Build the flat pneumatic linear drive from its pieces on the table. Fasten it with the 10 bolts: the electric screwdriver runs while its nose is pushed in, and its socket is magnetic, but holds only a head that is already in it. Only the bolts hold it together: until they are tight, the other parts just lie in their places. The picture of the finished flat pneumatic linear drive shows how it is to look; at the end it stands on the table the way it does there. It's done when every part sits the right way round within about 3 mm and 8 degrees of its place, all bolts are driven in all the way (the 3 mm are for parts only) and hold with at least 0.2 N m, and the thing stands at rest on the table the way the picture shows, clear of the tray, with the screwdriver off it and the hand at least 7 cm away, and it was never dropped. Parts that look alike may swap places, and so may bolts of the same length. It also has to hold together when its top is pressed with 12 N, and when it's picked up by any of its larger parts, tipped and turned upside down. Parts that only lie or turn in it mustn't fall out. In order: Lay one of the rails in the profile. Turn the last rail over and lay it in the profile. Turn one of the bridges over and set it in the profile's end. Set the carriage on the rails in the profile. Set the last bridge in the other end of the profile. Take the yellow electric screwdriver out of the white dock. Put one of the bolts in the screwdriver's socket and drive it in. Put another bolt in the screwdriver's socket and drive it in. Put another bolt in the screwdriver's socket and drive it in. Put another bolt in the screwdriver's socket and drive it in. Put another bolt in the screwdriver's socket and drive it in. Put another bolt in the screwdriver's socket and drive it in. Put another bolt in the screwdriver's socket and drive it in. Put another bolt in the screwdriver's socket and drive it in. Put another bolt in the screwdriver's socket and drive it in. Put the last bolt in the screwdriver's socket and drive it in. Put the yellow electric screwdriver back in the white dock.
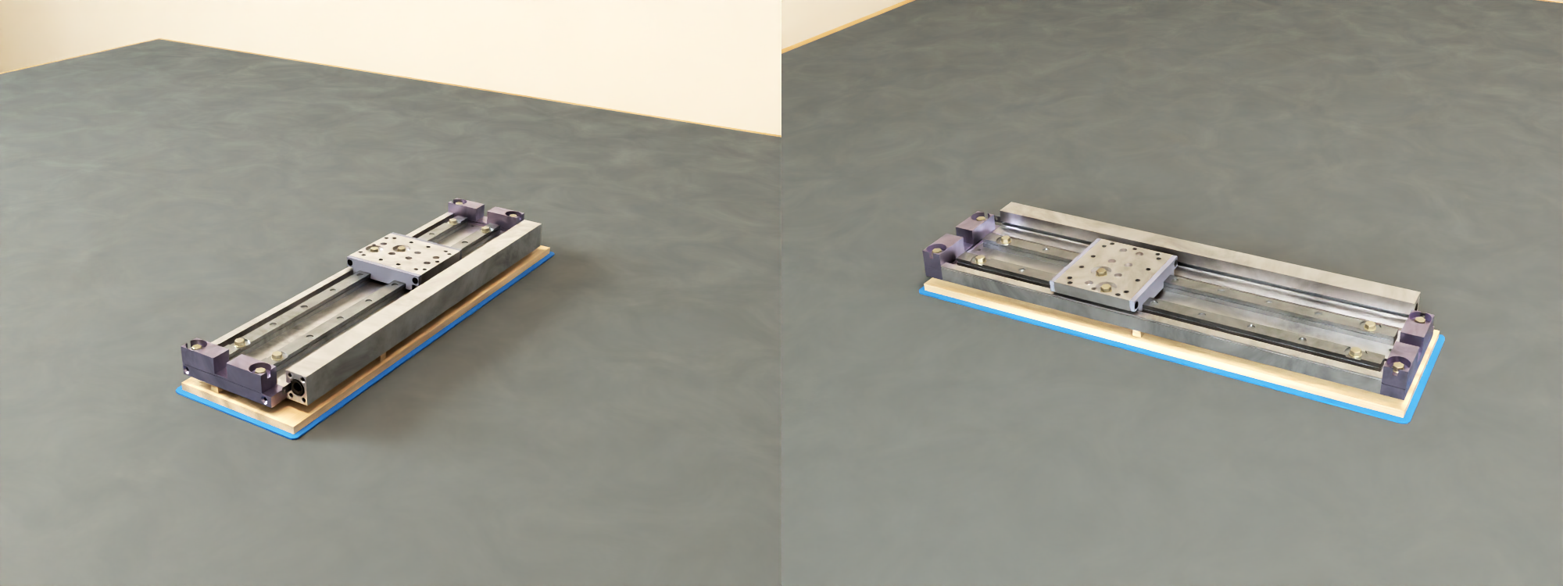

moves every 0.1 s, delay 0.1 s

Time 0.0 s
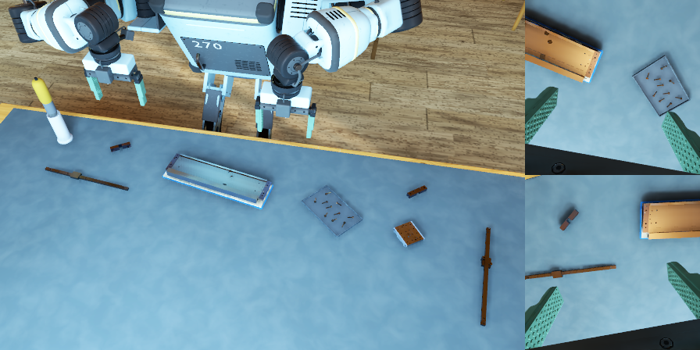C550 R405685469500600500598500481110e345655511 L509690445500600500598500481110e574632487

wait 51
R500499500 L500499500e499496502
R500493500e502505496 L500493500e496481506
R500483501499500500500e505505494 L500483500499500500500e493466510
R500476500 L500475500e491457512
R500473500e507489497 L500473501e491455511
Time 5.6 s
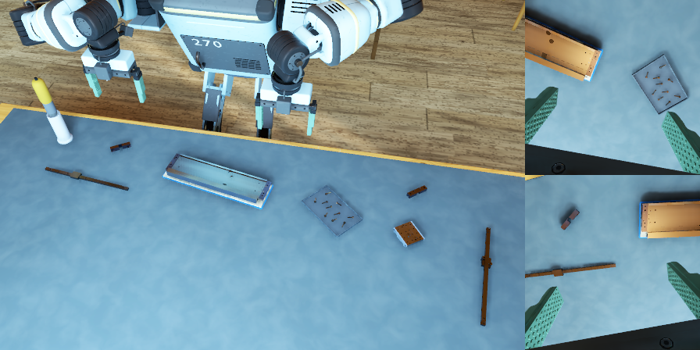C550 R405681469500600500598500481110e346656510 L509687445500600499598500481110e572624489

R500472500e507486498 L500472501e491457509
R500476500e505482502 L500475500e492462507
R500482500e503481503 L500482499e494470504
R500492500501500500500 L500492499501500500500e495481501
R500501499 L500501499
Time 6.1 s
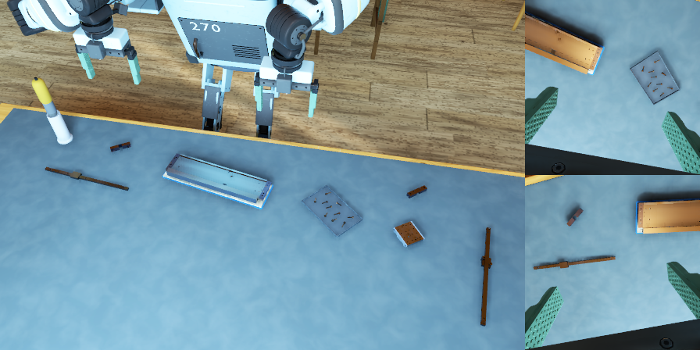C550 R405667469500600499598500481110e349646510 L509672445500600499598500482110e567602494

hold
hold
hold
hold
hold
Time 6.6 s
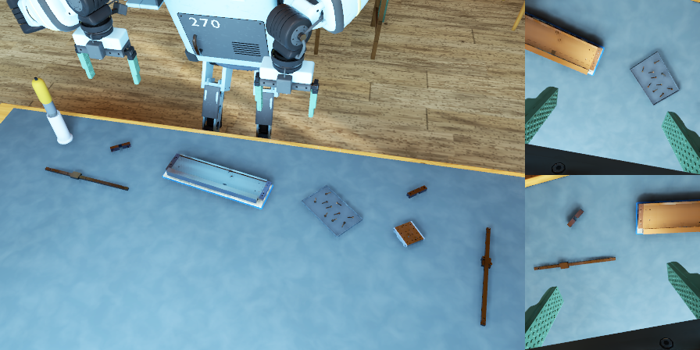C550 R405668469500600500598500481110e349646510 L509673445500600500598500482110e567602494

hold
hold
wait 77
B500503500
B500508500
B500514500
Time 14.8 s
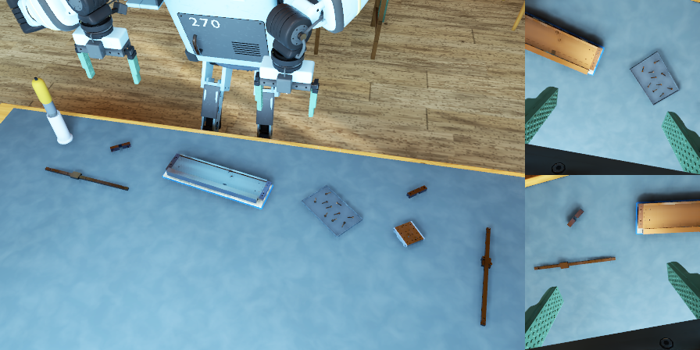C550 R405668469500600500598500481110e350646510 L509673445500600500598500482110e568602494

B500520500
B500525500
B500528500
B500531500
B500534500
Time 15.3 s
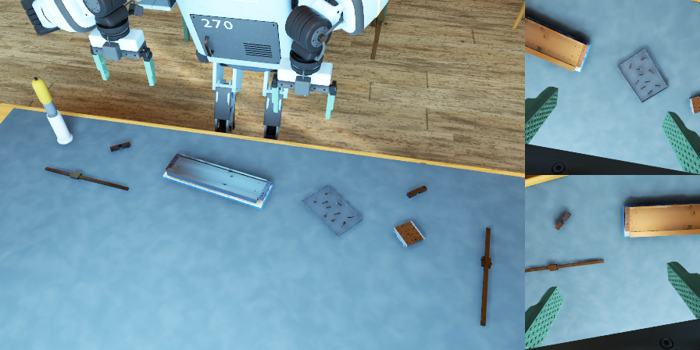C550 R416668467500600500598500481110e360646508 L520673443500600500598500482110e578602492

B500536500
B500536500
B500536500
B500535500
B500533499
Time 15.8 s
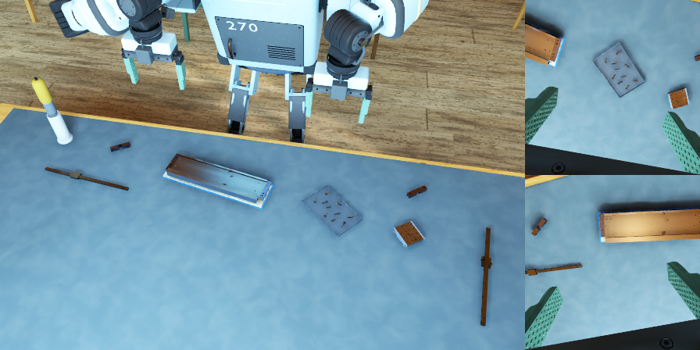C550 R437668463500600500598500481110e383646504 L541673439500600500598500482110e600602487

B500530499
B500527500
B500523500
B500518500
B500512500
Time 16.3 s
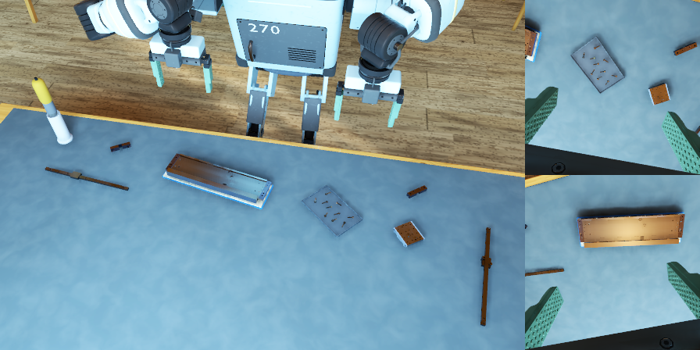C550 R450668460500600500598500481110e394646502 L555673436500600500598500481110e612602485

B500507500
hold
hold
hold
hold
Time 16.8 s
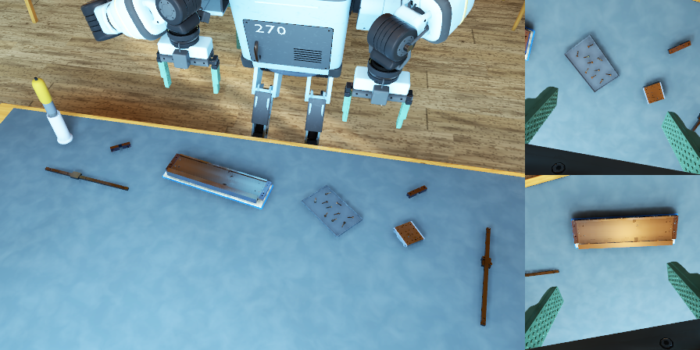C550 R453668459500600500598500481110e398646501 L558673436500600500598500481110e615602484

hold
hold
hold
hold
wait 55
R498502500500502500460
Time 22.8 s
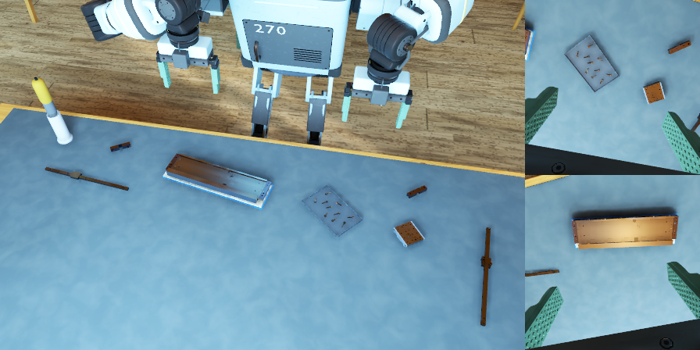C550 R454668459500600500598500481110e398646501 L558673436500600500598500481110e615602484

R494504500500506500460e495498505
R488509500500512500460e489494512
R480514501500518500460e483491519
R472520502500525500462e478488526
R465524502500533500500e477486531
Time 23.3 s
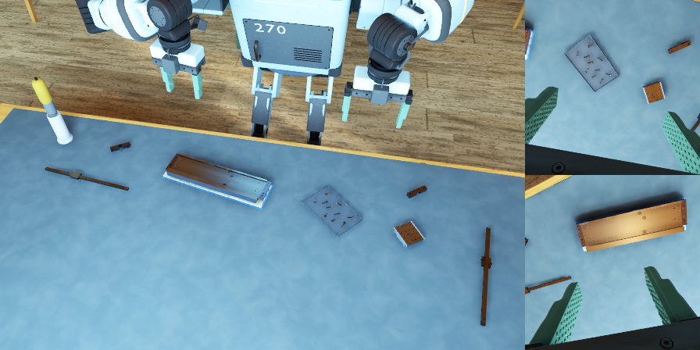C550 R445674460500600500589501455051e391643509 L558674436500600500598500481110e615602484

R460524501500537500500 Le500500500
R457527501499539500500e480505529
R456534502501540500500
R457527499499540500500
R459532500500540500500
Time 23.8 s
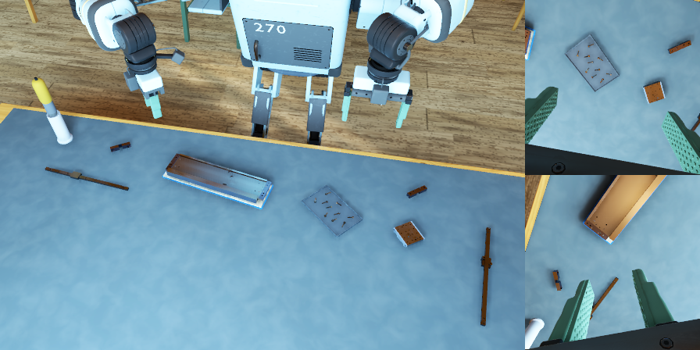C550 R425687460500600501544500410042e382643521 L558673436500600500598500481110e615601484

R460529499500540500500
R459528499500540500500
R458529500500540501500
R458531500500541501500
R460531501499540500500
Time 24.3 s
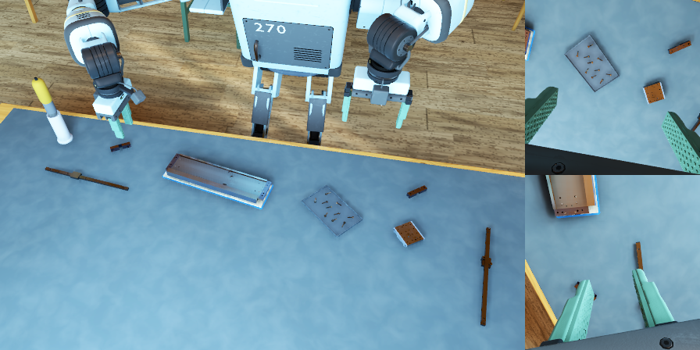C550 R402704459500600501470501405042e377651530 L558673436500600500598500481110e615601484

R460531501499540500500
R460530500500540501500
R459531500500540501500
R457531501499539500500
R456530502499539500500
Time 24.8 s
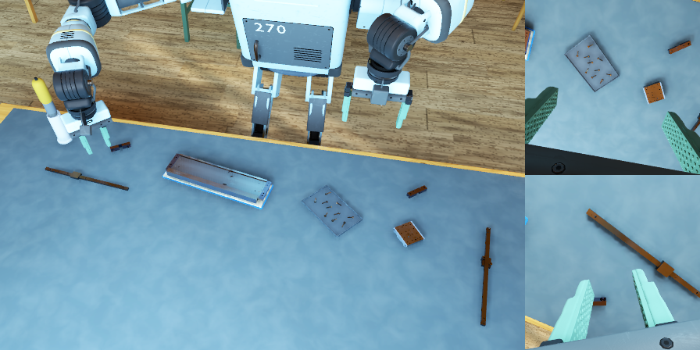C550 R378723459500600500409500458042e375658535 L558673436500600500598500481110e615601484

R457528502500539500500
R462528501500536501500e503507492
R468529501500531501500
R476526501500524501500
R482522500499517501500
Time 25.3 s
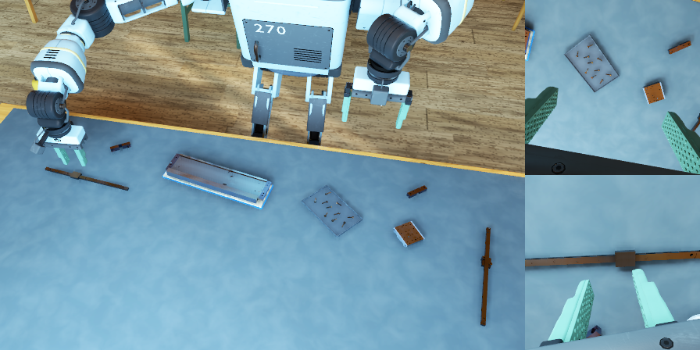C550 R360737460500600501401500515042e377662532 L558673436500600500598500481110e615602484

R490517500499510500500
R495511499500505500500
R499505499
hold
hold
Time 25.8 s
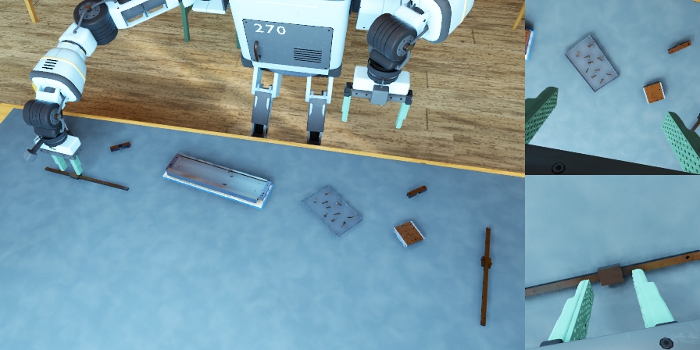C550 R356743459500600501404500529042e379666529 L558673436500600500598500481110e615602484

hold
hold
hold
hold
hold
hold
hold
R500501500
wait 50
R500501500
R501503500
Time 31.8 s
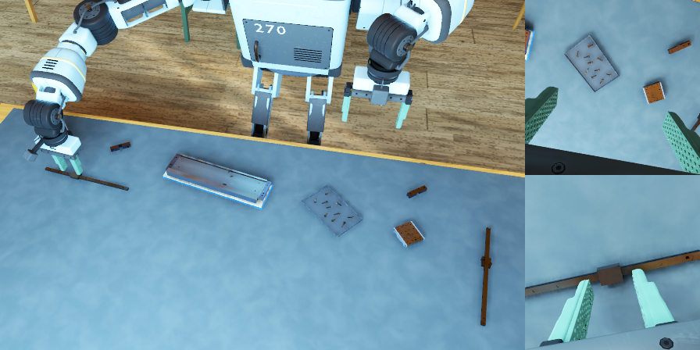C550 R356743459500600500404500529042e379666529 L558673436500600500598500481110e615602484

R502507500499499500500
R502511500
R501511500
R501509499
R501506499
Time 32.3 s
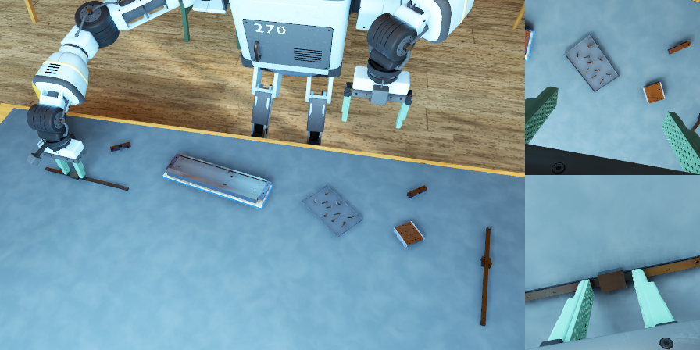C550 R356748459500600500404500528042e379668529 L558673436500600500598500481110e615602484

R500504499
R500502499
hold
hold
R500501500500500499460
R500501500500500499460
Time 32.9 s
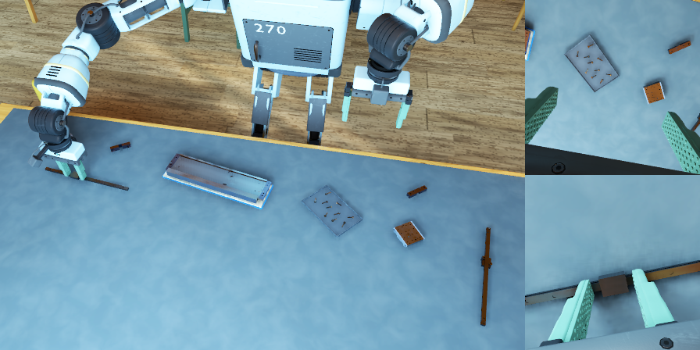C550 R357749459500600500404500528040e380668528 L558673436500600500598500481110e615602484

R500501500500500500467
hold
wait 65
R500499500
R500495500
R503490500500498500500
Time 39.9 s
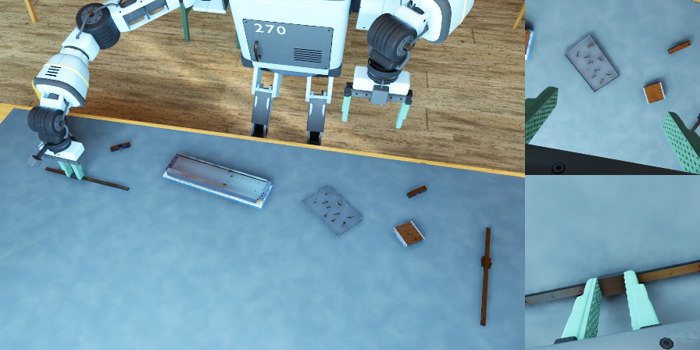C550 R357748459500600500404500528026e380668528 L558673436500600500598500481110e615602484

R508486500500494500500
R516484499500487500500
R525483498500480500500
R535486496500473500500
R544490495500466500500
